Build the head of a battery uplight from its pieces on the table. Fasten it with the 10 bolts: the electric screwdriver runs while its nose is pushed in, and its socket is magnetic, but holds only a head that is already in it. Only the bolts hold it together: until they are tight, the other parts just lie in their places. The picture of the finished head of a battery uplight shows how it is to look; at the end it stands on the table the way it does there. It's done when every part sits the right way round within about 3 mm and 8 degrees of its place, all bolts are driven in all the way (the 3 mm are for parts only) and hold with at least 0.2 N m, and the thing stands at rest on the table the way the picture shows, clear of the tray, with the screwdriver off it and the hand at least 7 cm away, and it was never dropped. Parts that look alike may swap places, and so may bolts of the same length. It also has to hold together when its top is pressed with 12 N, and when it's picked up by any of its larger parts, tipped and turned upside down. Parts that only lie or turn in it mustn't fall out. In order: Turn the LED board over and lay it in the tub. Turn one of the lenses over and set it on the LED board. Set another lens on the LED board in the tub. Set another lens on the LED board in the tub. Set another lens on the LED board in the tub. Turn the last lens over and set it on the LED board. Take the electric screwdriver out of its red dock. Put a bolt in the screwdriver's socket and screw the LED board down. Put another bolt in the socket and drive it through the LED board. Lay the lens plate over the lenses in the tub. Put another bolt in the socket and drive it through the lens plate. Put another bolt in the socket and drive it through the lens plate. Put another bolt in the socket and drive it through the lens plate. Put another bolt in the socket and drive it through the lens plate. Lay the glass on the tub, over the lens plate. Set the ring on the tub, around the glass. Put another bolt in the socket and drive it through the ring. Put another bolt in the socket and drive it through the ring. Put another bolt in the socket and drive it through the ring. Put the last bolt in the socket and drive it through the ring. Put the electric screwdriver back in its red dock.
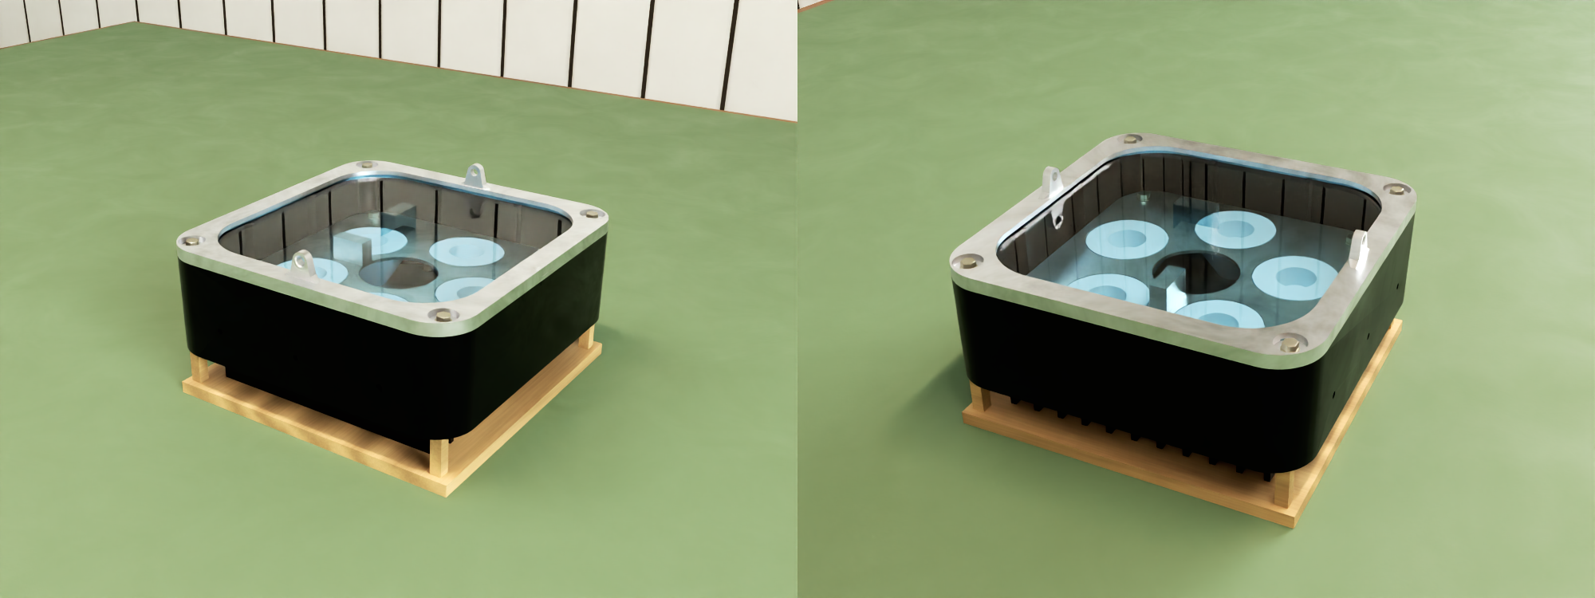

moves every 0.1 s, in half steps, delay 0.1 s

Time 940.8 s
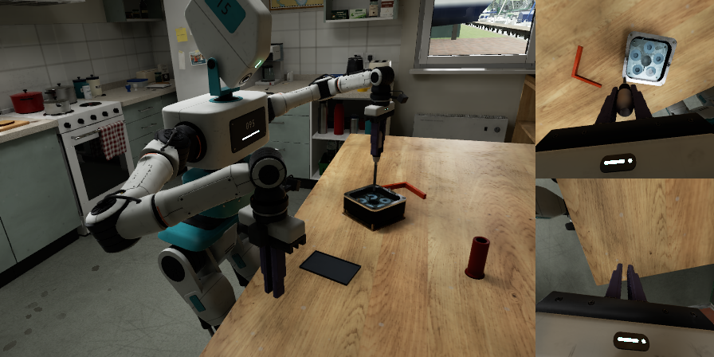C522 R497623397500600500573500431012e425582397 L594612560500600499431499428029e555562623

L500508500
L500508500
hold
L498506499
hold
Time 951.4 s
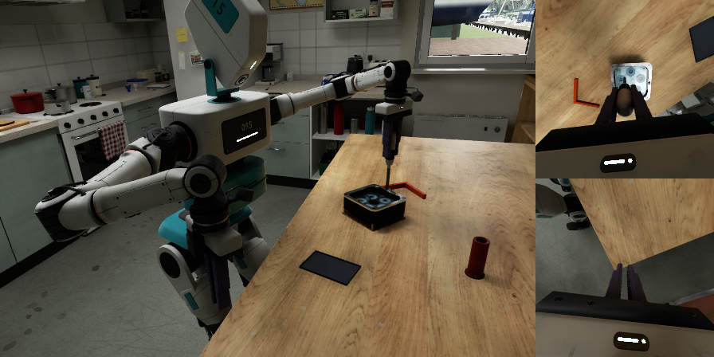C522 R462623389499600500553501416012e392578407 L596605524500600500415500447029e572558593

R467500498500508500500 L497500467500506500500 B500500432
R470500500500506500500 L496500470498506499500 B500500427
R475500500500504500500 L495498475 B500500424
R480500503500504500500 L494498481500504500500 B500500422
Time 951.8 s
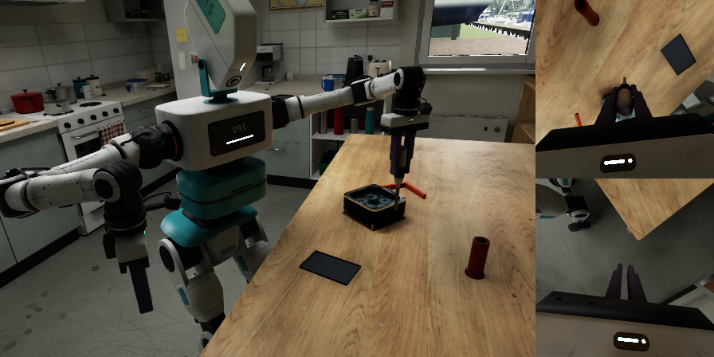C522 R424624391500600501529501404012e360574428 L589605486499600500404499471029e582557559

R486500504 L495498488 B500500421
R492500502 L497498494 B500500422
R497500501 L500498500 B500500424
R505500498 L503498504498500499500 B500500427
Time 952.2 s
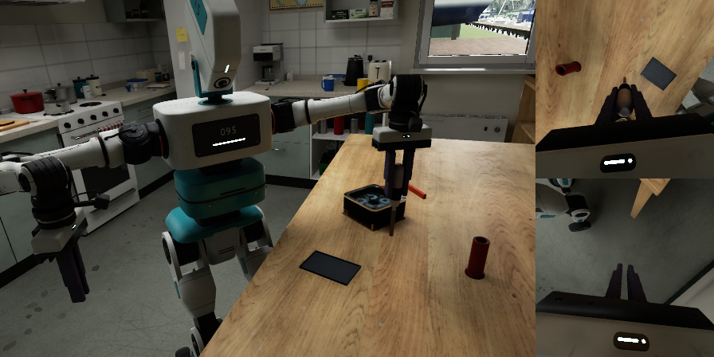C522 R389623403500600501504501400012e336573455 L573605453499600500400499496029e584557525

R509500496500498500500 L504498509498498499500 B500500431
R513500493500496500500 L509498514 B500500437
R516500491500496500500 L514498517500496500500 B500500443
R524500486500496500500 L518498521500494500500 B500500451
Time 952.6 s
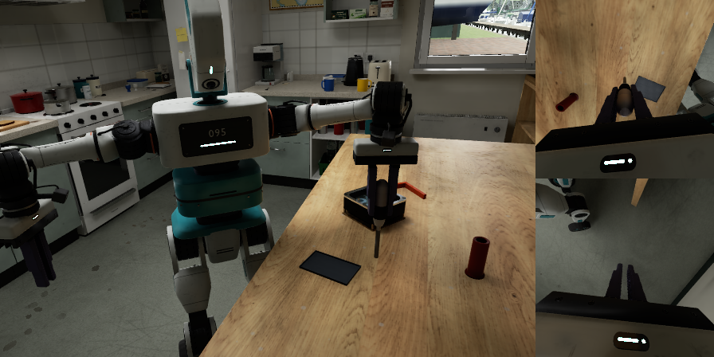C522 R367624416500600501487501401012e324575476 L557605433500600500401500514029e581558502

R526500482500494500500 L522498523500494500500 B500500459
R529498479500492500500 L525498525500494500500 B500500469
R530498478499492502500 L528498529500492500500 B500500478
R532500474501492503500 L530498530499490502500e517500536 B500500488
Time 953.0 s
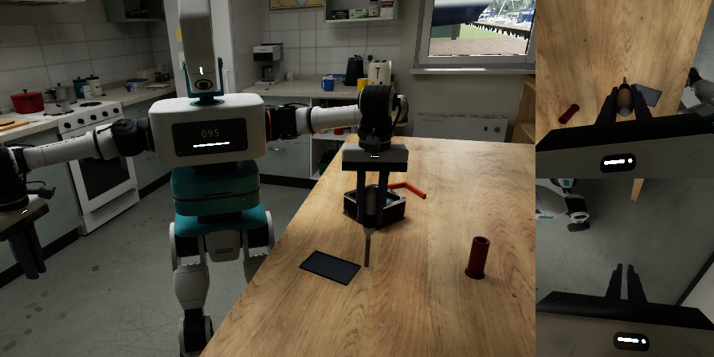C522 R362623420500600500482500402012e322579481 L552605428500600500402500518029e581559495

R534500475502492501500e520510459 L530500530502492501500
R530500478500492500500 L528500529502492501500
R522500485 L520498522
R511500492500498500500 L508496511500498500500
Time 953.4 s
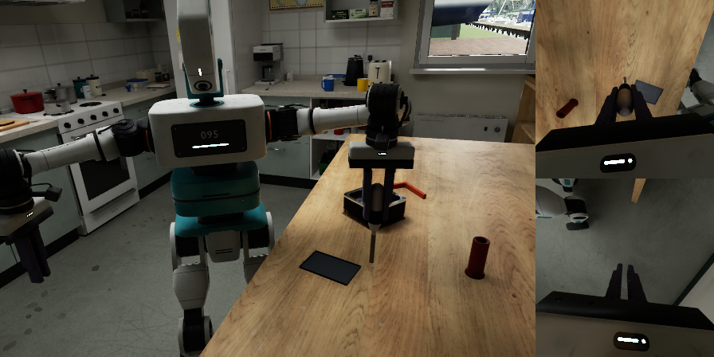C522 R367623416500600501486501401012e326581474 L557605433499600500401499513029e584560501

R505500496 L503498504
hold
hold
hold
hold
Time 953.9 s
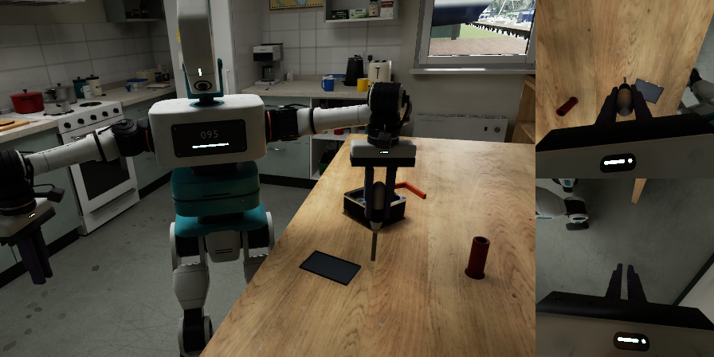C522 R368623415500600501487501401012e326581474 L557605434499600500401499513029e584560501

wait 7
L502498501
L513496505
L528492506
L548488512
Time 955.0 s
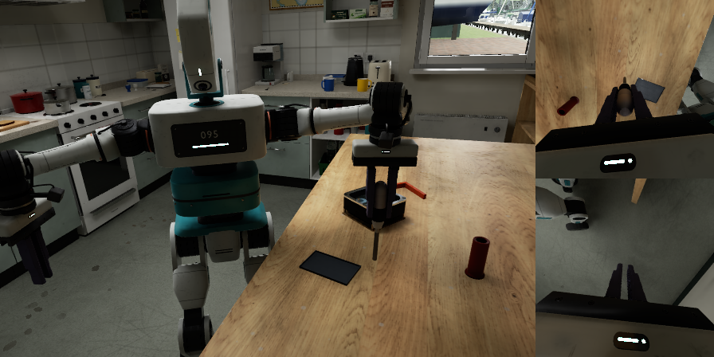C522 R368623415500600501487501401012e326581474 L560604434499600500401499513029e585560502

L567484518
L584480520
L595480522
L600478522
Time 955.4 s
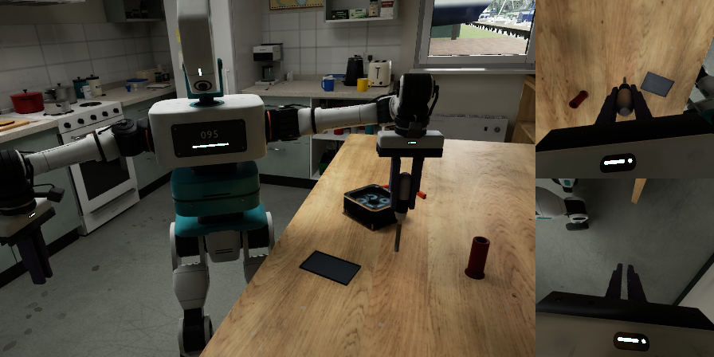C522 R368623415500600501487501401012e326581474 L578601439498600500401498513029e587561508

L601478523
L600480525e503492515
L602484526
L603490524
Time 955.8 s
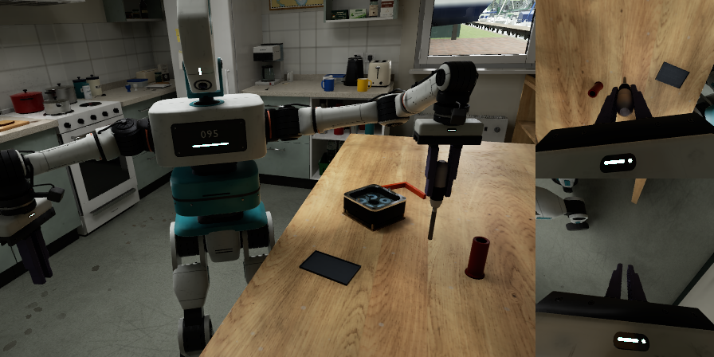C522 R368623415500600501487501401012e326580474 L600597444498600500401498513029e587560511

L601496523
L600498522
L595500522
L579504518
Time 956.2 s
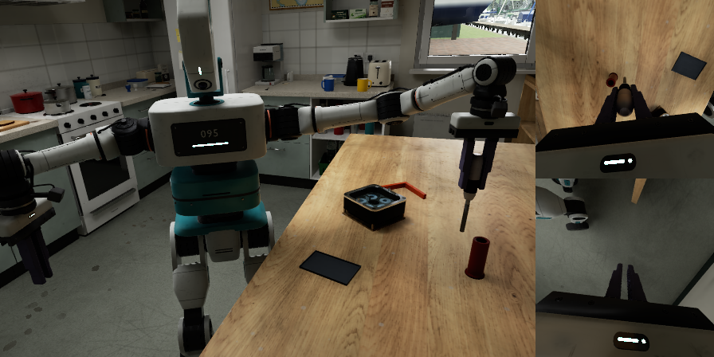C522 R368623415500600501487501401012e326580474 L622597449498600500401498513029e586559508

L561508513
L540506506
L521504502
L509502500
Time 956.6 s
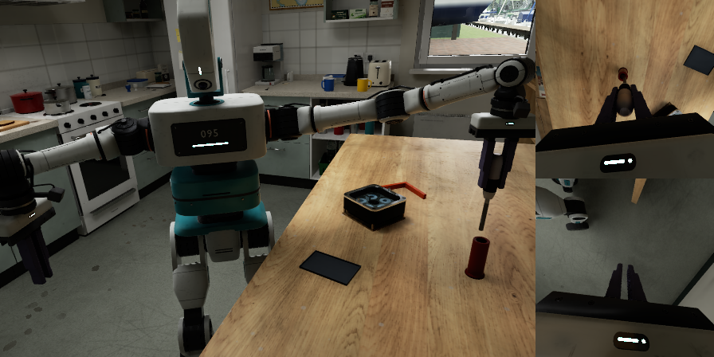C522 R368623415500600501487501401012e326580474 L632599451499600500401499513029e585557504

hold
hold
hold
hold
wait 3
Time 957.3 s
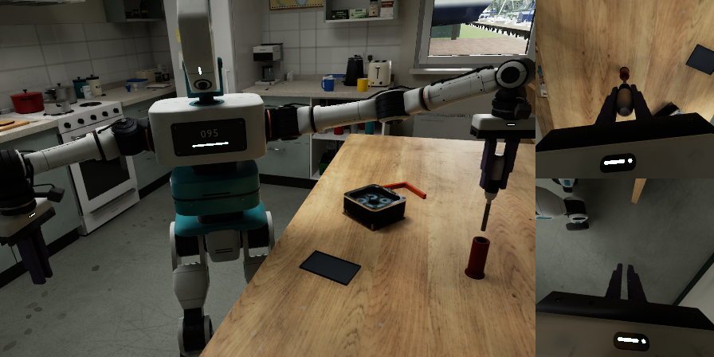C522 R368623415500600501487501401012e326580474 L632599451499600500401499513029e585557504

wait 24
L500502500
L500508500
L500516500
L499526502
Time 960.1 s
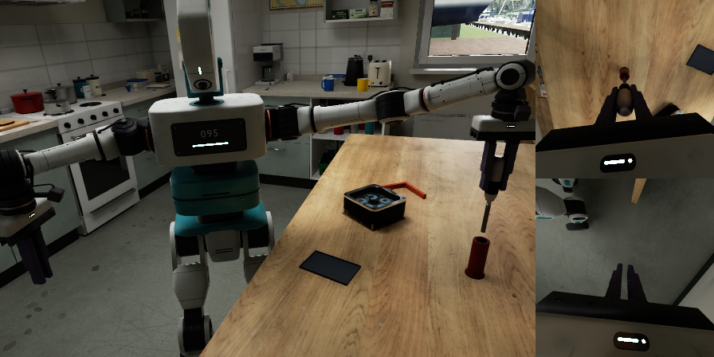C522 R368623415500600501487501401012e326580474 L632601451499600500401499513029e585558505

L499538502498500499500
L500546500
L503552499
L503554499e504514514
